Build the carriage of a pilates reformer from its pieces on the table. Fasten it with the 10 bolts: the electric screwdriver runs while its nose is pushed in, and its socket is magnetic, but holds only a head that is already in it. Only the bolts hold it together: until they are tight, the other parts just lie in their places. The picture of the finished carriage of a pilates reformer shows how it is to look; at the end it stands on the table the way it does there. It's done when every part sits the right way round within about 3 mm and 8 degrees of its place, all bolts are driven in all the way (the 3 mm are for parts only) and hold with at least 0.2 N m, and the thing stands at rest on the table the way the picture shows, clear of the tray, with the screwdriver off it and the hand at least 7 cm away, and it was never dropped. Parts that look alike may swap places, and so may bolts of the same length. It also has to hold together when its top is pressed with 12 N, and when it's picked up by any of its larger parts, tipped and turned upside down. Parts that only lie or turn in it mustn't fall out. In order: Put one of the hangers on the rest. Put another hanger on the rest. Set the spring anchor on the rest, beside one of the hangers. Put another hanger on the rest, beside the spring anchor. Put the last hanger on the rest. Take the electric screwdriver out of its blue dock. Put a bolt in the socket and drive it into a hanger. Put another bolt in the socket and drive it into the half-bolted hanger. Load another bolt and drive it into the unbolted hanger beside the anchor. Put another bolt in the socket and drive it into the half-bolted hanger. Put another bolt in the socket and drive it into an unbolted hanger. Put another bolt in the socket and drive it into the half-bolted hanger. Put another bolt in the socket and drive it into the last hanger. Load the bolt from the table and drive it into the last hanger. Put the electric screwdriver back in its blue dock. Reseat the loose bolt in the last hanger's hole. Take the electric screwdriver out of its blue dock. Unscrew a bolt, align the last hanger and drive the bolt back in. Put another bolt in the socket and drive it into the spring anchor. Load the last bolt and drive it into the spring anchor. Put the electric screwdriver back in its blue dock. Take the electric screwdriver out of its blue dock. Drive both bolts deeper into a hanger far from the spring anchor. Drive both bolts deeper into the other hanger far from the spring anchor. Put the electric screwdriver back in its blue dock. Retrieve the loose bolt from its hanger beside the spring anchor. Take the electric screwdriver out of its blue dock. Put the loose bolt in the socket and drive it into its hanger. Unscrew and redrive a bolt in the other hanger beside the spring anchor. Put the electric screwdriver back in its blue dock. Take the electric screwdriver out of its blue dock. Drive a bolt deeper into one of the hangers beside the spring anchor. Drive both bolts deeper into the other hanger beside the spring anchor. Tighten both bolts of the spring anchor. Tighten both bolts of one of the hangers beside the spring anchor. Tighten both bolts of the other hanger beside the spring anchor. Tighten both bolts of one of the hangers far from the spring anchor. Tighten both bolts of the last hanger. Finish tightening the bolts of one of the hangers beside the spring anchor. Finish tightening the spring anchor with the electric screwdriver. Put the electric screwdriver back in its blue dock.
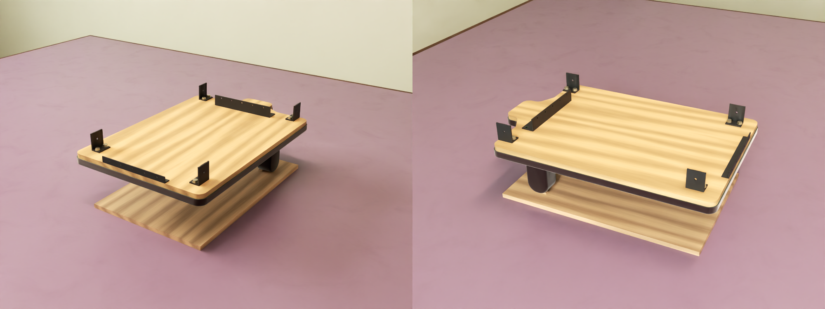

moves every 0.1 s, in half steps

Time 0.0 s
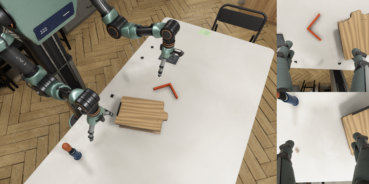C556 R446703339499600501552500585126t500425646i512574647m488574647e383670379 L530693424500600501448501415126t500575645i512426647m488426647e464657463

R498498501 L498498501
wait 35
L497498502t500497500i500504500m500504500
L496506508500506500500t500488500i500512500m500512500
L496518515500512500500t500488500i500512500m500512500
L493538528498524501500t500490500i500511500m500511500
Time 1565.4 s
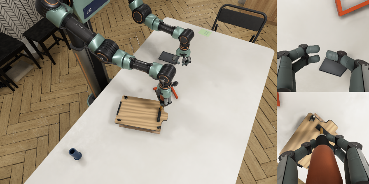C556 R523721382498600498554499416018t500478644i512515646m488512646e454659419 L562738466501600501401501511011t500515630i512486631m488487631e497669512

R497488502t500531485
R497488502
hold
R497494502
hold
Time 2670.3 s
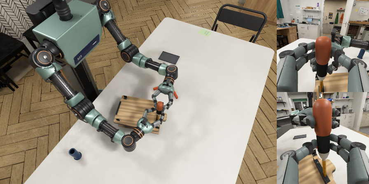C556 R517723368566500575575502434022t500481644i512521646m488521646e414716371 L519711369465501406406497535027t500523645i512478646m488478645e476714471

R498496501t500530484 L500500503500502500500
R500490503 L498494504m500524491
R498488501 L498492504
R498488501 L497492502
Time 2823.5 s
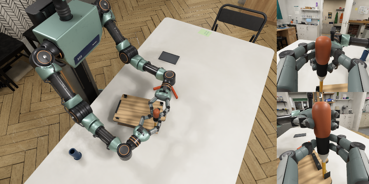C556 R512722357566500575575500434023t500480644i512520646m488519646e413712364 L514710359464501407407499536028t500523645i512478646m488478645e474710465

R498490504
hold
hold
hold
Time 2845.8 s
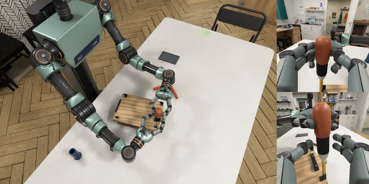C556 R515720356562500578578499438044t500468646i512530647m488530647e420705362 L517709358470502405404500530027t500522645i512478646m488478646e473712466

R498492504 L497488502
R498492504 L497488502
R498492504500502500500 L500490503500504500500
R498492504500506500500 L500490503500506500500
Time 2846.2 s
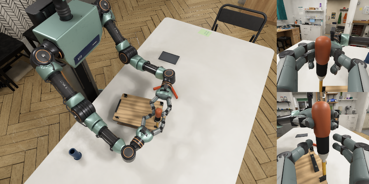C556 R515719356563500578578499437044t500469646i512530647m488530647e420705362 L517708358469501405405500531027t500522645i512478646m488478646e473711465

R496492505500508500500 L501490504500508500500
R495492506500508500500 L498492504498508501500
R495492504500506500500
L498496501500502500500
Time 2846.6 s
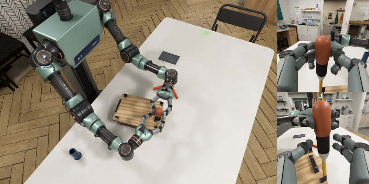C556 R515719356566501575575499434044t500469646i512530647m488530647e416710364 L517707358465501406406500535027t500522645i512478646m488478646e476708465

hold
hold
L498496504
hold
Lm500526490
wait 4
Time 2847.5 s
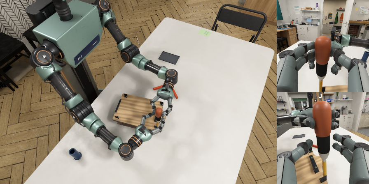C556 R515719356566500575575499434044t500469646i512530647m488530647e415710364 L517707358465501406406500535027t500522645i512477646m488478646e477708465

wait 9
Lt500468484
hold
hold
hold
hold
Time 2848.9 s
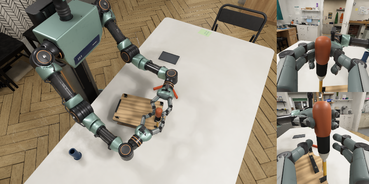C556 R515719356566500575575500434044t500469646i512530647m488530647e415710364 L517707358465501406406500535027t500522645i512478646m488478646e477708465

hold
hold
hold
hold
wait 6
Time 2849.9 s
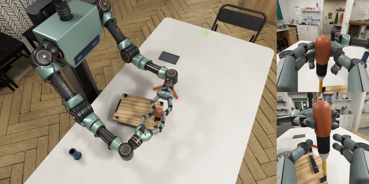C556 R515719356566500575575500434044t500469646i512530647m488530647e415710364 L517707358465501406406500535027t500522645i512478646m488478646e477708465

hold
hold
Li500528488
hold
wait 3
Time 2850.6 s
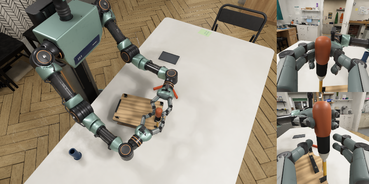C556 R515719356566500575575499434044t500469646i512530647m488530647e415710364 L517707358465501406406500535027t500522645i512478646m488478646e477708465

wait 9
Lm500526489
hold
hold
hold
hold
R494498505 L494496505
R489498508 L488498507
R483500510 L482500509
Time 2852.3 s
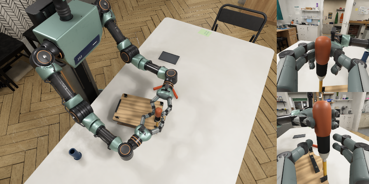C556 R514719356566500575575500434044t500469646i512530647m488530647e414711364 L516707359465501406406500535027t500522645i512478646m488478646e476709465

R480500510498500501500 L478500511
R486500508 L483500507
R494500505 L491500504
R497502502 L498500504
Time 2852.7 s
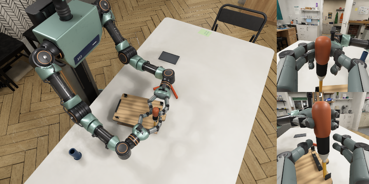C556 R512719357567501575575500433044t500469646i512530647m488530647e412714365 L513708359465501406406500535027t500522645i512478646m488478646e473711465

R498502501 L501502504
R500502503 L498502504
R499502506t500504500i500497500m500497500 L497502502
R498502504t500506500i500494500m500495500 L497502502
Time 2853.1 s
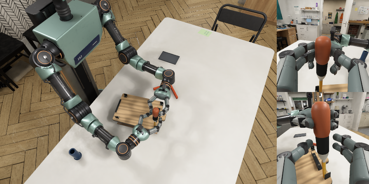C556 R512720357566501575575500434043t500469646i512529647m488529647e412714365 L513709360465501406406500535027t500522645i512478646m488478646e473712465

R498502504t500506500m500495500
Rt500506500i500494500m500495500 L501502504
Rt500506500i500494500m500495500
Rt500506500i500494500m500495500
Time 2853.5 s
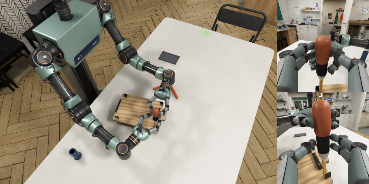C556 R512721358566501575575500434029t500477646i512523647m488523647e412714365 L513709360465501406406500535027t500522645i512478646m488478646e473711465

Rt500506500i500498500m500495500
Rt500505498i500496499m500497499
Rt500518493i500486495m500487496
Rt500529485i500476490m500478491
Rt500534480i500472487m500473488
Rt500533481
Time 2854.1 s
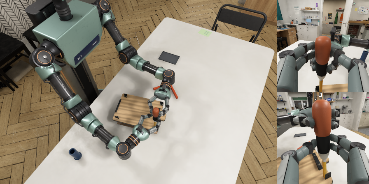C556 R512721358566501575575500434023t500481645i512521646m488520646e412714365 L513709360465501406406500535028t500522645i512478646m488478646e473711465

Ri500472488
hold
Rm500473488
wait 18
Rt500532482
hold
hold
hold
hold
hold
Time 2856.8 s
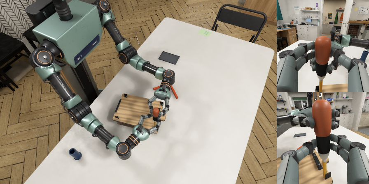C556 R512721358566501575575500434022t500481645i512520646m488520646e412714365 L513709360465501406406500535028t500522645i512478646m488478646e473711465

L498500504
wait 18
Rt500532483
hold
hold
hold
hold
R498500501 L498504504
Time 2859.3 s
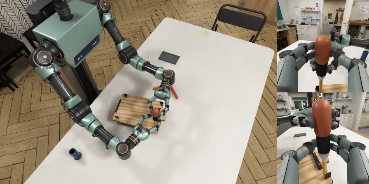C556 R512721358566501575575500434022t500481645i512520646m488520646e412714365 L513709360465501406406500535027t500522645i512478646m488478646e473711465

R498504501 L498508504
R498508501 L500512503
R498508501 L500514503
R498506501
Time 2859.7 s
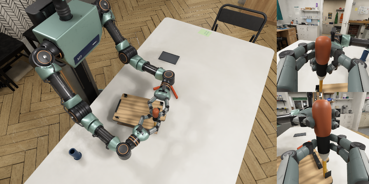C556 R512723358566501575575499434022t500481645i512521647m488521647e412713365 L513711359465501406406500535027t500523645i512478646m488478645e473711465

L498508504
Ri500471487m500472487 Li500527489m500525490
hold
hold
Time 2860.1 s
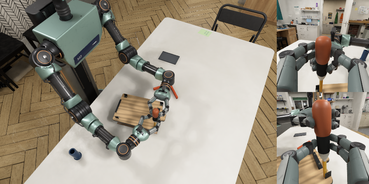C556 R512723358566501575575499434022t500481645i512521647m488521646e412713365 L513711360465501406406500535027t500522645i512478646m488478645e473711466

hold
hold
R498496501 L498500504
R500492500 L498496504
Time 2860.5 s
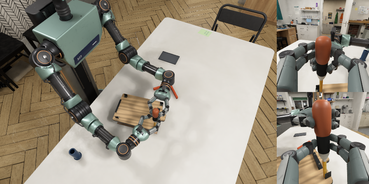C556 R512723358566501575575499434022t500481645i512521647m488521646e412713365 L513711360465501406406500535028t500522645i512478646m488478645e473711466

R500490500 L498494504
R499488498 L498492504m500525490
hold
L497494502
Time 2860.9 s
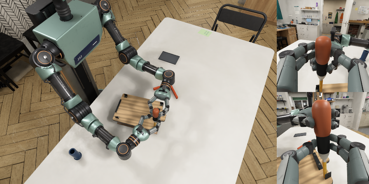C556 R512722358566501575575500434022t500481645i512520647m488520646e412714365 L514710359465501406406500535028t500522645i512478646m488478646e473712466

hold
hold
hold
hold
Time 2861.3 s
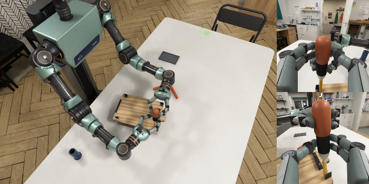C556 R512722357566501575575500434022t500481645i512520647m488520646e412714365 L513710359465501406406500535028t500522645i512478646m488478646e473712465

hold
Rt500525488i500478491m500479491
Rt500509497i500492498m500492498 L498496504
Rt500499500i500501500m500501500
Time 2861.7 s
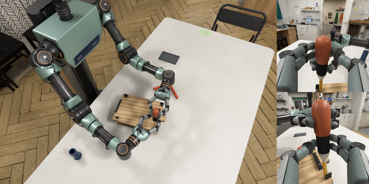C556 R512722357566501575575500434024t500480645i512521647m488521647e412714365 L513710359465501406406500535028t500522645i512478646m488478646e473712465

Rt500498500i500502500m500502500
Rt500498500i500503500m500503500 L498496504
Rt500497500i500504500m500504500
Rt500491500i500508500m500508500
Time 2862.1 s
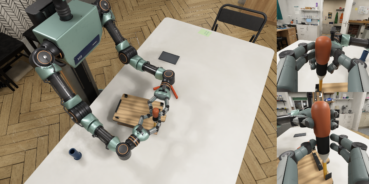C556 R512721357566501575575499434031t500476646i512524647m488525647e412713365 L513710360465501406406500535027t500522645i512478646m488478646e473712465

Rt500491500m500506500
R498498504t500494500
hold
Lt500467483
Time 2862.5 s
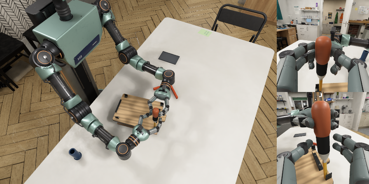C556 R512721357566501575575500434044t500469646i512530647m488530647e412714365 L513710359465501406406500535027t500522645i512478646m488478645e473712465

hold
R498496504 L497496502
hold
L498494504
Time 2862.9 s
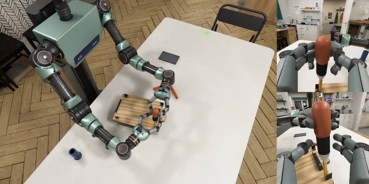C556 R512721357566501575575500434044t500469646i512530647m488530647e412714365 L513710359465501406406500535027t500522645i512478646m488478645e473712465

R498496501
R497494502
L498492504
R498494504 L498490504
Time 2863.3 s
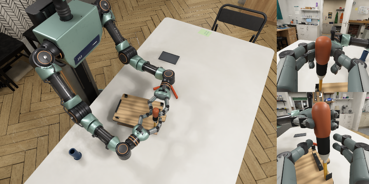C556 R511721357566501575575500434044t500469646i512530647m488530647e412714365 L513709360465501406406500535027t500522645i512478646m488478646e473712466

R500492503 L498488504
L500486503
R498490504 L497486502
R498490504 L497490502
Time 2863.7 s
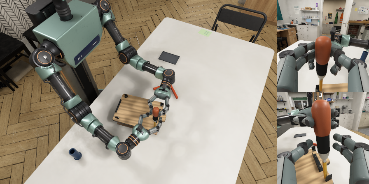C556 R512719357566501575575500434044t500469646i512530647m488530647e412714365 L513708359465501406406500535027t500522645i512478646m488478646e473711465

R498490504 L497492502
R498492504 L500492503
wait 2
L498496504
hold
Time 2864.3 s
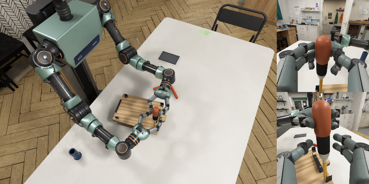C556 R512719357566501575575500434044t500469646i512530647m488530647e411714365 L513707359465501406406500535027t500522645i512478646m488478646e473711465

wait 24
Li500527489
hold
hold
hold
hold
hold
hold
hold
Lm500525491
hold
hold
Lm500525490
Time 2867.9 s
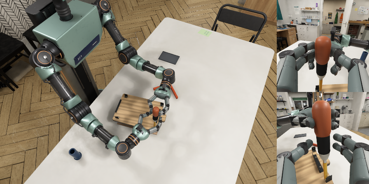C556 R512719357566501575575500434044t500469646i512530647m488530647e411714365 L513707359465501406406500535027t500522645i512478646m488477646e473711465

hold
Lm500526490
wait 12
R500496503
R503498500497500500500 L504496502
R509500498496500501500 L510498500
R513500498496500501500 L514498499
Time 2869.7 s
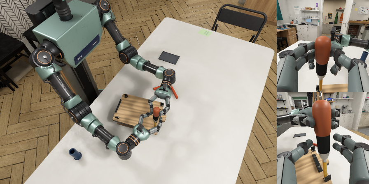C556 R513719357566502575575499434044t500469646i512530647m488530647e413713364 L514707359465501406406500535027t500522645i512478646m488477646e474710465

R513498498496500501500 L516500498
R506498498 L509498498
L502498499
R498500501 L496500501
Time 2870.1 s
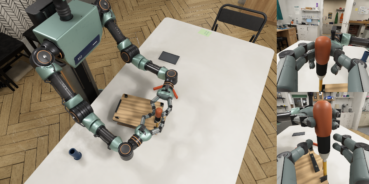C556 R515719356566504575575498434044t500469646i512530647m488530647e415711364 L517708358465501407407500535027t500522645i512478646m488477646e476708465

R498500501 L497500502
R500502503 L498504504
R498502504t500504500i500495500m500496500 L498502504
R498502504t500505500i500494500m500495500 L498502504
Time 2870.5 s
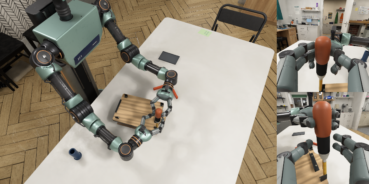C556 R515720356566504575575498434043t500469646i512530647m488529647e415710364 L517709358465501406406500535027t500522645i512478646m488477646e476708465

Rt500505500m500495500
Rt500505500i500494500m500495500
R500498503t500505500i500494500m500495500
Rt500505500i500494500m500495500
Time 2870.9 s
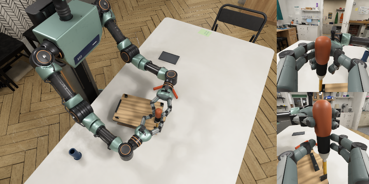C556 R515721356566504575575498434030t500476646i512523647m488523647e415710364 L517709358465501406406500535027t500522645i512478646m488477646e477708465

Rt500505500i500499500m500495500
Rt500505500i500500499m500500499
Rt500507497i500493497m500494498 L497500502
Rt500519491i500482493m500484494
Rt500530484i500473489m500474490
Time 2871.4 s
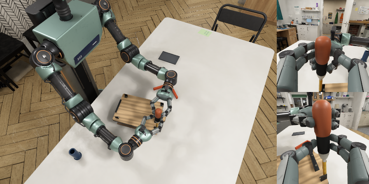C556 R515721356566504575575498434024t500480645i512521646m488521646e415710364 L516709358465501406406500535027t500522645i512478646m488477646e476708465

Rt500532482i500471488m500473488
Rt500531483
Ri500473489m500474489
hold
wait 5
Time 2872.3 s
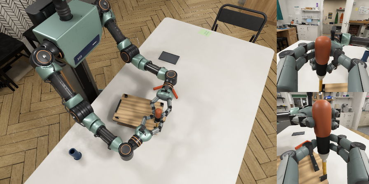C556 R515721356566504575575498434023t500481645i512520646m488520646e415710364 L516709358465501406406500535027t500522645i512478646m488477646e476708465

hold
hold
hold
Lt500468484
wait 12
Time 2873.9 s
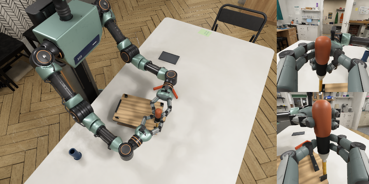C556 R515721356566504575575498434023t500481645i512520646m488520646e415710364 L516709358465501406406500535027t500522645i512478646m488477646e476708465

hold
hold
hold
hold
hold
hold
hold
Lm500526489
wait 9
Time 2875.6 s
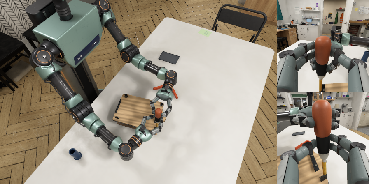C556 R515721356566504575575498434023t500481645i512520646m488520646e415710364 L516709358465501406406500535027t500522645i512478646m488477646e476708465

hold
hold
hold
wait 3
R498498501
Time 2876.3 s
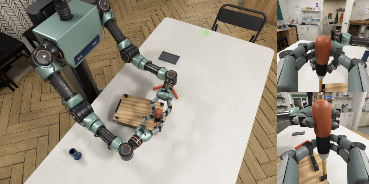C556 R515721356566504575575498434023t500481645i512520646m488520646e415710364 L516709358465501406406500535027t500522645i512478646m488477646e476708465

R498502501m500473488 L498504504
R497508502 L498508504
R498510501 L498512504
R498510501 L498512501
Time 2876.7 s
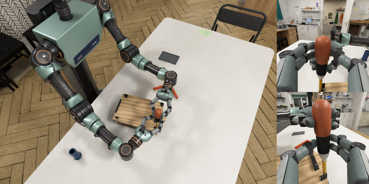C556 R515722356566504575575498434022t500481644i512520646m488520646e416710364 L516710358465501406406500535027t500522645i512478646m488478646e476708465

R498506501
hold
Ri500471488 L498504504t500467483i500526490m500525491
Lm500524491
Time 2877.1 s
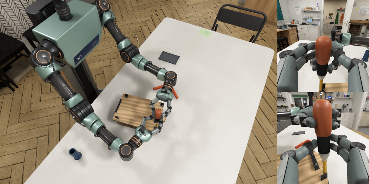C556 R514723356566504575575498434022t500482644i512521647m488521647e416709364 L516711358465501406406500535027t500523645i512479645m488478645e477708465

hold
R500500500 L499500506
R500496500t500529485i500471487 L499496506
R499492498m500472487 L499492506t500466483
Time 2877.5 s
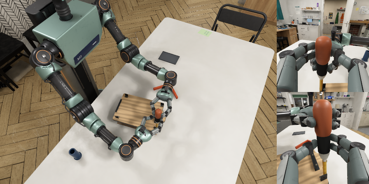C556 R515722356566504575575498434022t500482644i512521647m488521646e416709364 L517710358465501406406500535027t500523645i512479646m488478645e476708465

R499492498 L498492504
R497494500t500530484 L498494504t500467483
Rm500473488 L498494504m500525490
hold
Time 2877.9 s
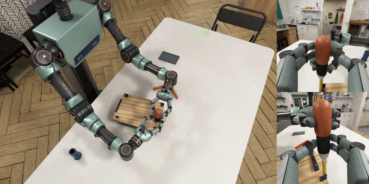C556 R515722356566504575575498434022t500481644i512521647m488520646e416710364 L517710358465501406406500535027t500522645i512478646m488478646e477708465

hold
hold
R497496500
hold
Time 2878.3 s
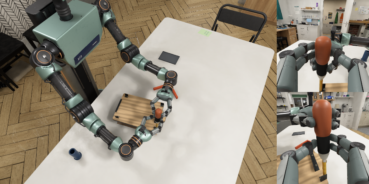C556 R515722356566504575575498434022t500481644i512521647m488520646e416710364 L517710358465501406406500535027t500522645i512478646m488478646e477708465

hold
hold
R497498500500496500500t500516494i500485495m500486495 L498496504500498500500
R499496498500490500500t500499500i500499500m500499500 L496496505500490500500
